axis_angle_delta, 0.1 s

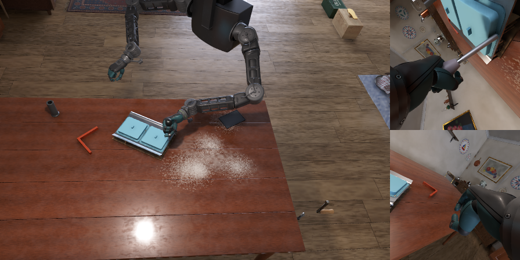R 620 -261 150, 42 0 -91, 91 0 42, 3, tips 17 34 106, 18 60 108, 6 43 74, -10 40 66. L 690 265 166, 80 59 -7, -59 80 6, 0, tips 36 -63 103, 20 -35 71, 6 -34 70, -9 -31 65. Base. Camera 1318 882 1419, -49 -35 -80, -66 74 8

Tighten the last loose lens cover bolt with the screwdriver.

right position: 0.0 0.0 0.0; gripper: 0.2; thumb: 0.0 0.1 0.0; index: 0.0 -0.1 0.0; middle: 0.0 0.0 0.0; ring: 0.0 0.0 0.0
left position: -0.2 0.0 0.8; rotation: 0.80 -0.60 0.08 0.6; thumb: -0.2 -0.2 -0.1; index: 0.1 -0.9 -1.4; middle: 0.0 -1.0 -1.1; ring: -0.1 -1.0 -1.2
base: 0.0 0.0 0.0
